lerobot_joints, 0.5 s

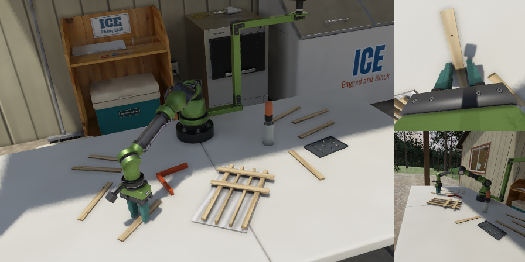R joints 17 66 -40 55 14 84 152, 476 -320 782, -1 0 -100, -73 -68 0, 35. Camera 1477 -346 1622, -85 20 -49, 27 96 -8
{"j1.pos": 16.7, "j2.pos": 65.8, "j3.pos": -40.0, "j4.pos": 54.9, "j5.pos": 14.4, "j6.pos": 83.7, "j7.pos": 152.0, "grip.pos": 38}

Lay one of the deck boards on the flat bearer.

{"j1.pos": 16.6, "j2.pos": 66.8, "j3.pos": -39.6, "j4.pos": 55.7, "j5.pos": 15.6, "j6.pos": 81.8, "j7.pos": 152.3, "grip.pos": 38}
